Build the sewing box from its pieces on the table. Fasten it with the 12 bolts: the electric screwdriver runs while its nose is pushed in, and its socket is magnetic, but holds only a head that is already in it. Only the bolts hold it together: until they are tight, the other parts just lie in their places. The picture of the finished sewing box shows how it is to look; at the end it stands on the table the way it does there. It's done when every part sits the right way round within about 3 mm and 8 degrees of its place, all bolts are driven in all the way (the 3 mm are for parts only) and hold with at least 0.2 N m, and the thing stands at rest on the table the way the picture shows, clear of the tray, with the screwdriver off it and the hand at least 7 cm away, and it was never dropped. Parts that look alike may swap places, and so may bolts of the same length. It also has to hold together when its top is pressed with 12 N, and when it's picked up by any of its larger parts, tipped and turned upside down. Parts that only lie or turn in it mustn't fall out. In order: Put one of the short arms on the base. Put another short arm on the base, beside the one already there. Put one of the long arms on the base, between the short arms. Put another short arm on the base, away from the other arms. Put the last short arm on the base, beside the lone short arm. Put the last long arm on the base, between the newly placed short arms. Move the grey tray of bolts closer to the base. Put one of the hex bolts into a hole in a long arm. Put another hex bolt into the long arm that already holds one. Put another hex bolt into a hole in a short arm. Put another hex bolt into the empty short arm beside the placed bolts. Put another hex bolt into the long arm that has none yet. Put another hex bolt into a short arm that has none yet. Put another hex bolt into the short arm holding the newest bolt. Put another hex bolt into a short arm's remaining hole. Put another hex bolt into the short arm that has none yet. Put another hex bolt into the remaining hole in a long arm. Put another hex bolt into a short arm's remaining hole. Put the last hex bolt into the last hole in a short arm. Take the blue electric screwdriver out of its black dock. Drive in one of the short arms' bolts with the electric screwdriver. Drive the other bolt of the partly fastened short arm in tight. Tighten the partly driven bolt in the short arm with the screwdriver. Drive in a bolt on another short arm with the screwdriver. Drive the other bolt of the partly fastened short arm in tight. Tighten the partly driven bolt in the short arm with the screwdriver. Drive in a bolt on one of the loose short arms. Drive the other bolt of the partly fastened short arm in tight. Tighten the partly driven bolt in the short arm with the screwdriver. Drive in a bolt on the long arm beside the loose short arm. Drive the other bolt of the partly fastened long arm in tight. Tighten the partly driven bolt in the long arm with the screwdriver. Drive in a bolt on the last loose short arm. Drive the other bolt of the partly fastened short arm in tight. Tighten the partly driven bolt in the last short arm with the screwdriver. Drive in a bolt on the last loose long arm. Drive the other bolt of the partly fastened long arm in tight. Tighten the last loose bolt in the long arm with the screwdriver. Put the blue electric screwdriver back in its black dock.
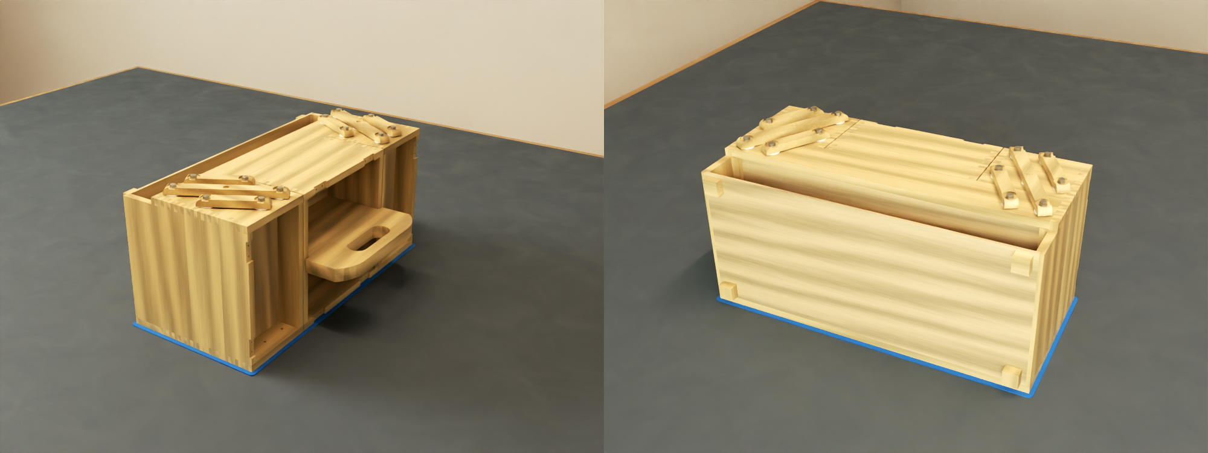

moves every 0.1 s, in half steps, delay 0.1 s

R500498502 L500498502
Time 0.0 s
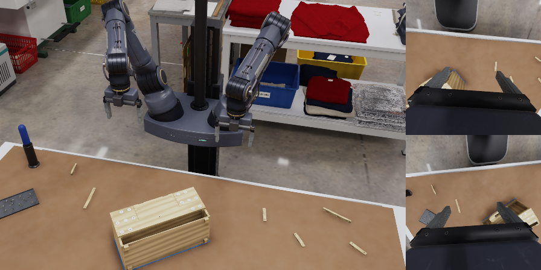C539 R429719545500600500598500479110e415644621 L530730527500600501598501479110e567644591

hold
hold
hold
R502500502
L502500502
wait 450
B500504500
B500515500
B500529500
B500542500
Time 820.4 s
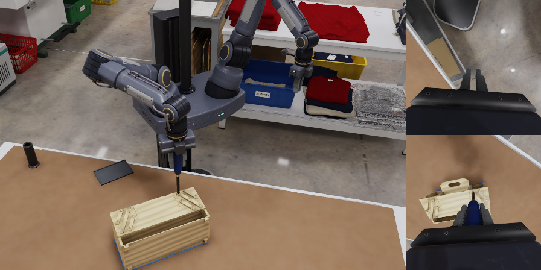C539 R481726491499600501595501532030e417656533 L602722607499600500567501574011e563622661

R502476500
R507468497
R523476488
R537488476
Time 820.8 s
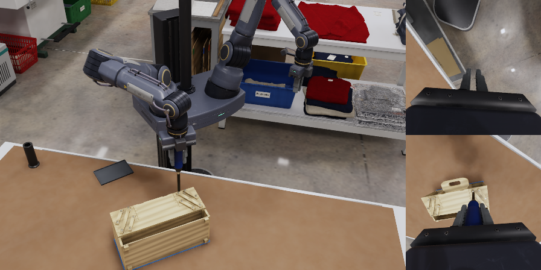C539 R483721489500600500595500532030e419655533 L602722607499600500567501574011e563622661

R547496468
R551496467e548528462
R555496467
R551498467
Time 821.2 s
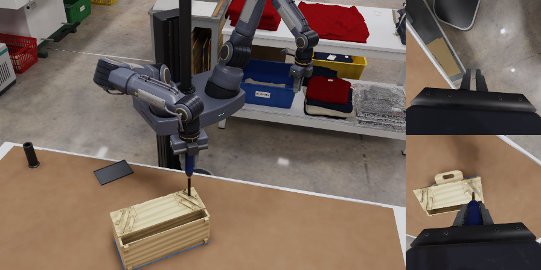C539 R494721482499600501595500532030e429660525 L602722607499600500567501574011e563622661

R542500471
R528504479
R514508490
R504510499
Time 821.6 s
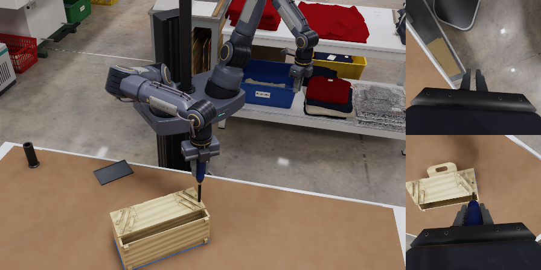C539 R500722477499600501595500532030e436663521 L602722607499600500567501574011e563622661

R500508502
R499506504
hold
hold
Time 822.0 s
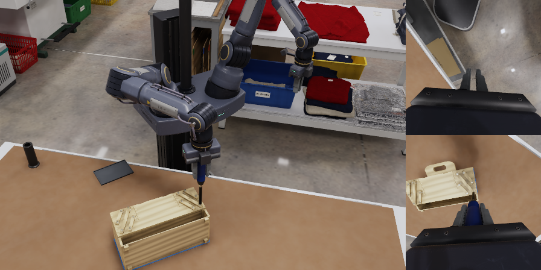C539 R501724477500600500595500532030e436664521 L602722607499600500567501574011e563622661

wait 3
R498500502
R497504504
R499508504
R500508502
R500508502
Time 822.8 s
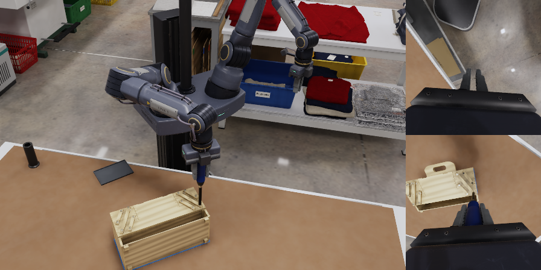C539 R500725477499600500595501532030e436664521 L602722607499600500567501574011e563622661

R498512502
R498510502
R498508502
hold
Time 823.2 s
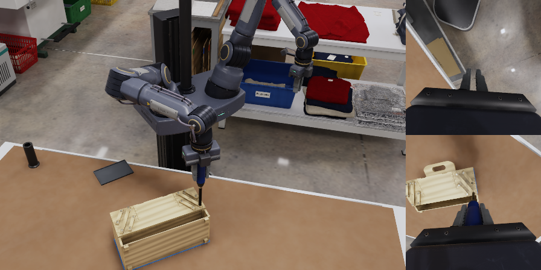C539 R500727477500600500595500532030e436665521 L602722607499600500567501574011e563622661

hold
hold
hold
R498506502
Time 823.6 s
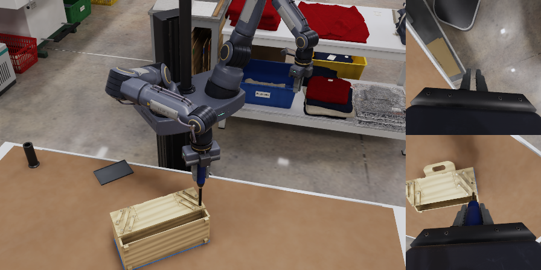C539 R500727477500600500595500532030e436665521 L602722607499600500567501574011e563622661

hold
R498508502
hold
R500508502
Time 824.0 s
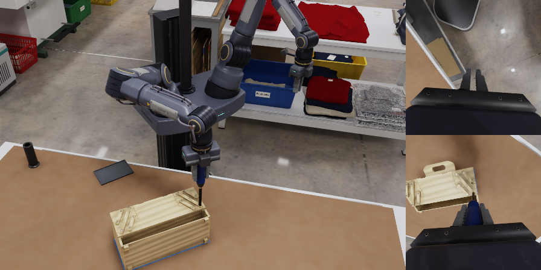C539 R500727477500600500595500532030e436665521 L602722607499600500567501574011e563622661

R500508502
hold
R498508502
hold
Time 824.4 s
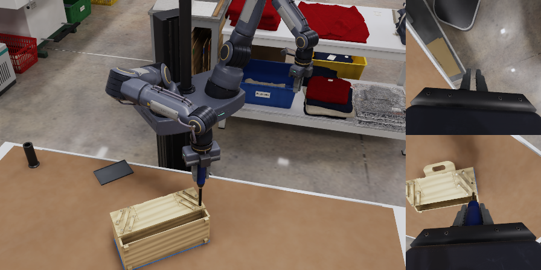C539 R501727477499600500595501532030e436665521 L602722607499600500567501574011e563622661

R498508502
R498510502
hold
hold
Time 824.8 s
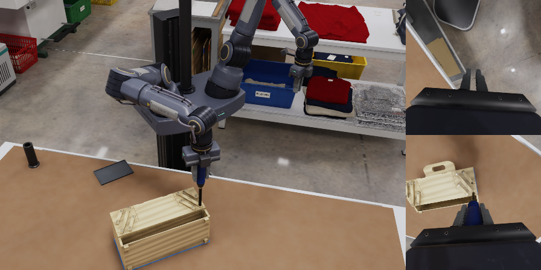C539 R500727477500600500595500532030e436665521 L602722607499600500567501574011e563622661

hold
hold
hold
hold
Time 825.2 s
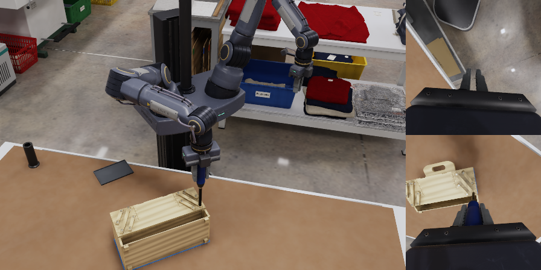C539 R500727477500600500595500532030e436665521 L602722607499600500567501574011e563622661

hold
hold
hold
hold
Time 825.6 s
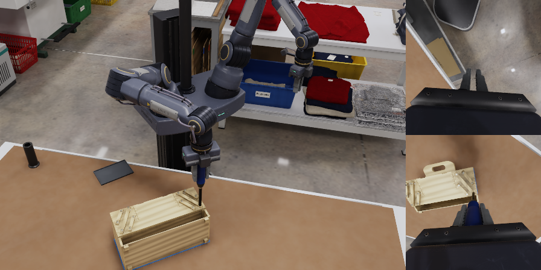C539 R500727477499600500595500532030e436665521 L602722607499600500567501574011e563622661

hold
hold
hold
hold
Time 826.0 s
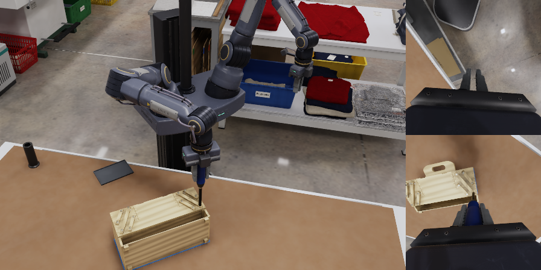C539 R500727477500600500595500532030e436665521 L602722607499600500567501574011e563622661

hold
hold
hold
hold
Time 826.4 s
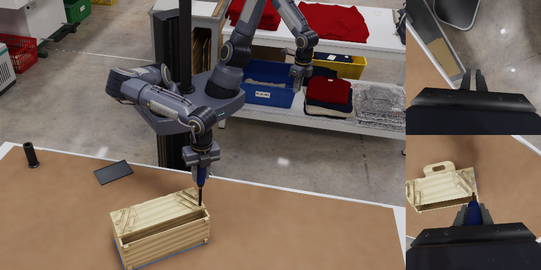C539 R500727477499600500595500532030e436665521 L602722607499600500567501574011e563622661

hold
hold
hold
hold
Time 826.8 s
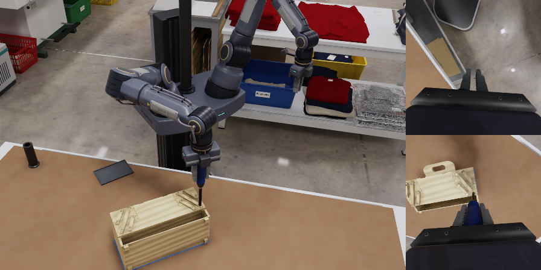C539 R500727477500600500595500532030e436665521 L602722607499600500567501574011e563622661

hold
hold
hold
hold
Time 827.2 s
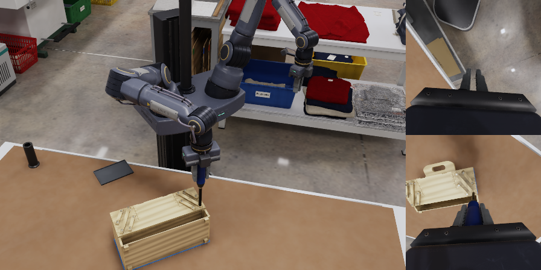C539 R500727477500600500595500532030e436665521 L602722607499600500567501574011e563622661

hold
hold
hold
hold
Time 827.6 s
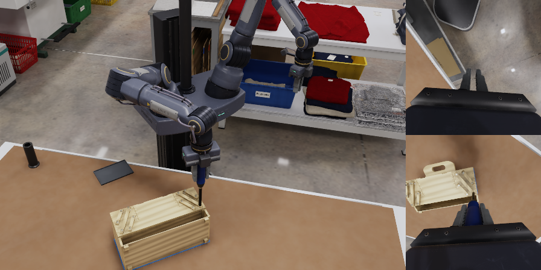C539 R500727477500600500595500532030e436665521 L602722607499600500567501574011e563622661

hold
hold
hold
hold
hold
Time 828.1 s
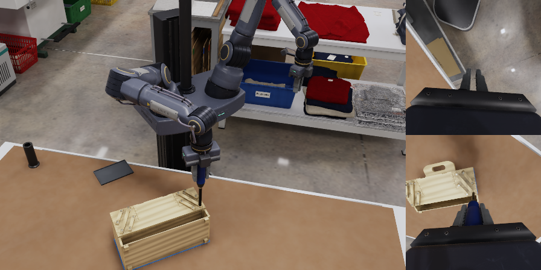C539 R500727477500600500595500532030e436665521 L602722607499600500567501574011e563622661

hold
hold
hold
hold
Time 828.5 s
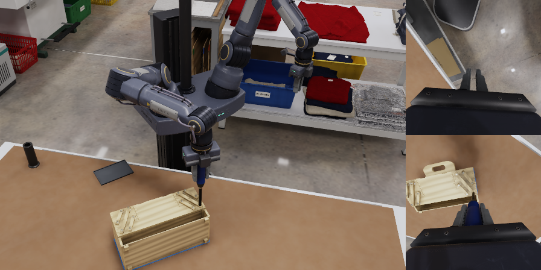C539 R500727477500600500595500532030e436665521 L602722607499600500567501574011e563622661

hold
R498508502
R498506502
R498502502
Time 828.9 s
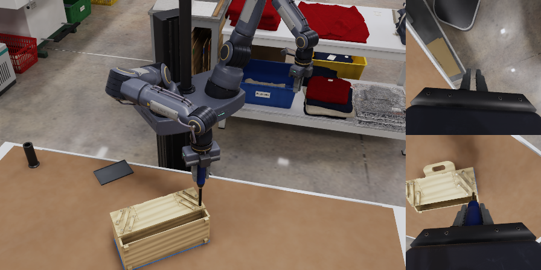C539 R500727477500600500595500532030e436665521 L602722607499600500567501574011e563622661

R498496502
R498492502e498506498
R500488502
R499480504
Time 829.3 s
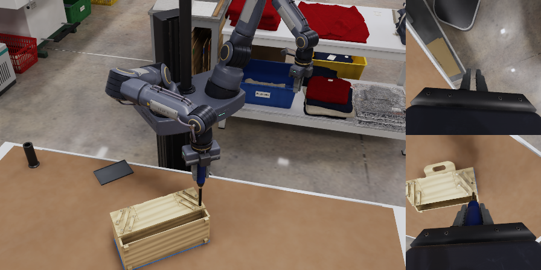C539 R500726477500600501595500532030e436665521 L602722607499600500567501574011e563622661

R501468506502500502500
R503474515502500511500
R509486526507500520500
R511496530508500524500
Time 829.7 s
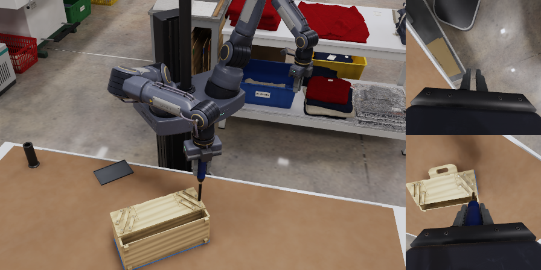C539 R501722480492600503594506532030e440663521 L602722607499600500567501574011e563622661

R510500532508500522500
R506506523505500517500
R503508515
R501508506502500502500
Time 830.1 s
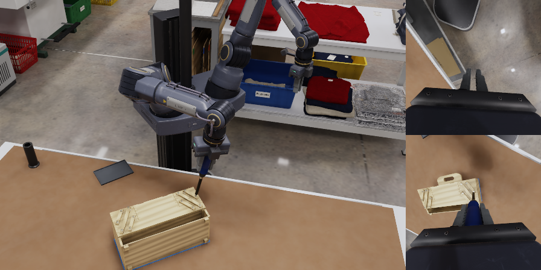C539 R503723484480598507593516533030e447663520 L603722607499600500567501574011e563622661

R499506504
hold
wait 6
R498500502
R498504502
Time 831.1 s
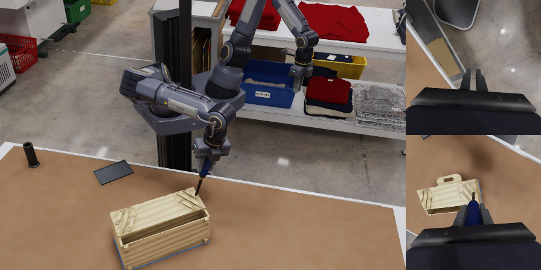C539 R503724484480598508593516533030e447664520 L602722607499600500567501574011e563622661

R498504502
R498502502
R498500502498500498500
R495498503
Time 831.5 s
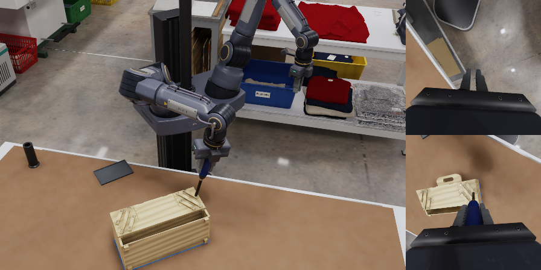C539 R503725484480598508593516533030e447664520 L602722607499600500567501574011e563622661

R491498504497500493500
R489498506496500489500
R485498505496500487500
R483498505495500485500e454496508
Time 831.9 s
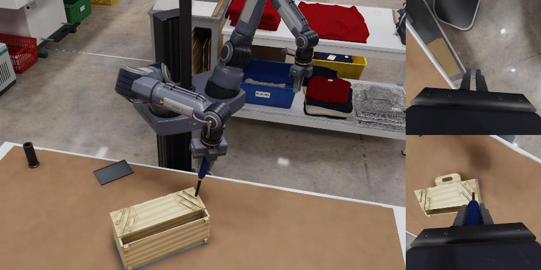C539 R501725485486599505594512533030e441662521 L602722607499600500567501574011e563622661

R482498507495500485500
R480496509494500487500
R484496507496500489500
R487496506496494491500
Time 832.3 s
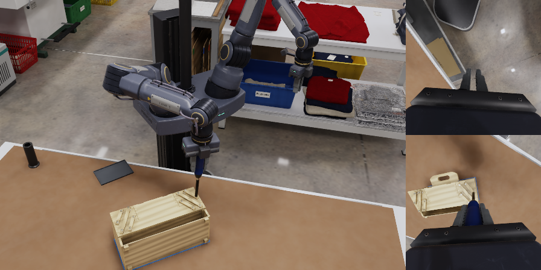C539 R498725486495600502595504532030e433661523 L602722607499600500567501574011e563621661

R493496505499462496500
R497496504500422498500e491518494
R500498502500400500500
R500498502500406500500
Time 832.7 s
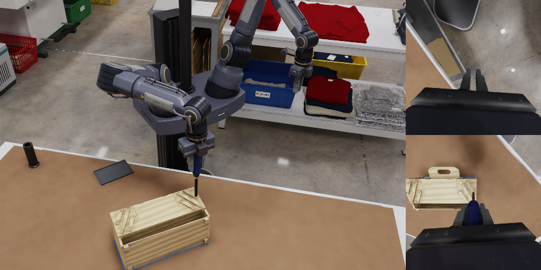C539 R497725487500600501576500565030e428663524 L602722607499600500567501574011e563622661

R500498502500474500500e499508496
R500498502500550500500
R498498502500594500500e505484507
R499498504498604500500
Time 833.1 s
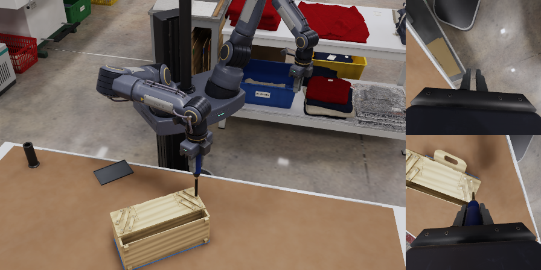C539 R497725487500600501575500566030e428662524 L602722607499600500567501574011e563622661

R499496504500604502500e508480510
R500496502500604502500
R500498502500602500500
R499498504500594500500e507482507
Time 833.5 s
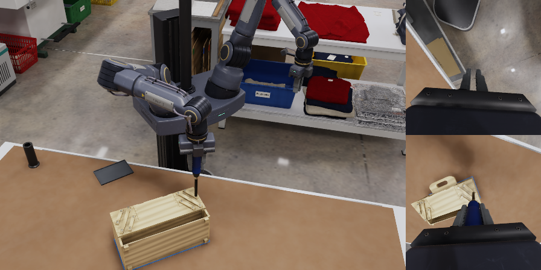C539 R497725487500600501600501496030e430657527 L602722607499600500567501574011e563622661

R497498504500528500500
R498498502500448500500
R500498502500406500500e494524489
R500498502500402500500
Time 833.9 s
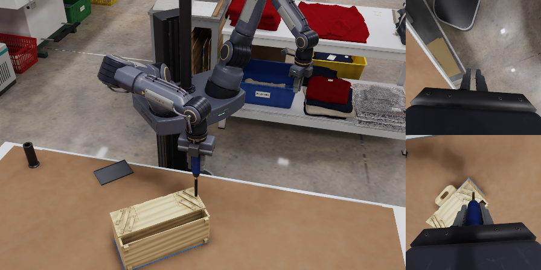C539 R497725487500600500600500495030e429658526 L602722607499600500567501574011e563621661

R500498502500436500500
R500498502500474500500
hold
hold
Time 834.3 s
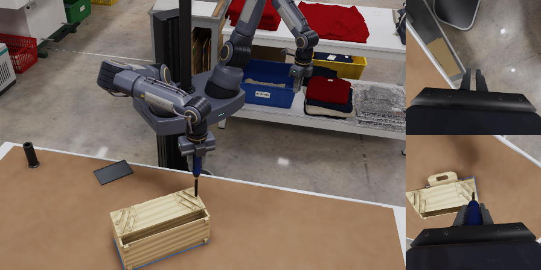C539 R497725487500600500594500533030e429660525 L602722607499600500567501574011e563622661

hold
hold
hold
hold
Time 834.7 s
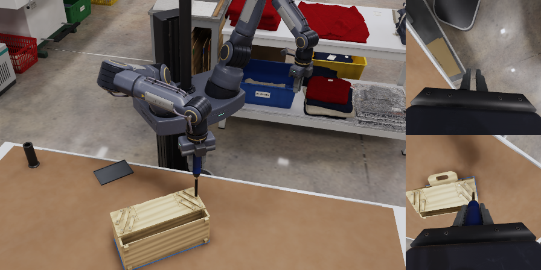C539 R497725487499600500594500533030e429660525 L602722607499600500567501574011e563622661

hold
hold
R498500502
R498500500
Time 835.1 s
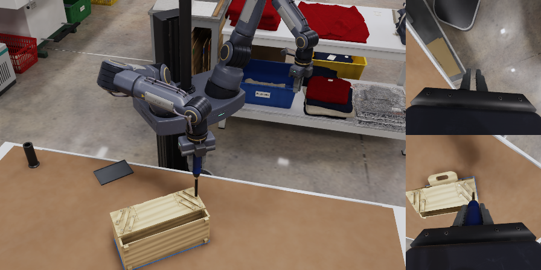C539 R497725487499600500594500533030e429660525 L602722607499600500567501574011e563622661

hold
R498500498
hold
hold
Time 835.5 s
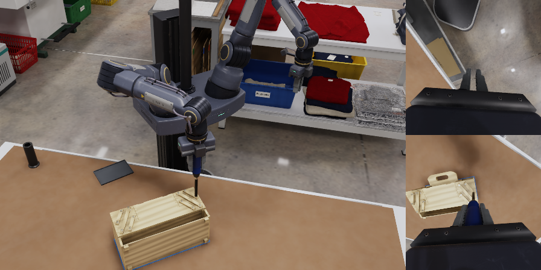C539 R497725487500600501594500533030e429660525 L602722607499600500567501574011e563622661

hold
hold
hold
R500502502
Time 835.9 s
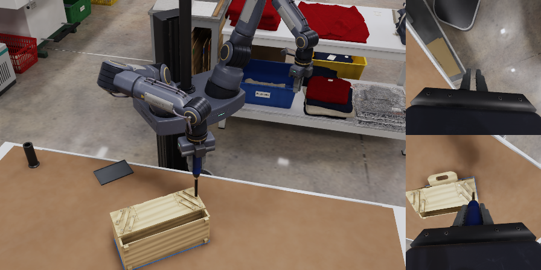C539 R497725486500600501594500533030e429660525 L602722607499600500567501574011e563622661

R499504504
R499508504
R499508504
R500508502
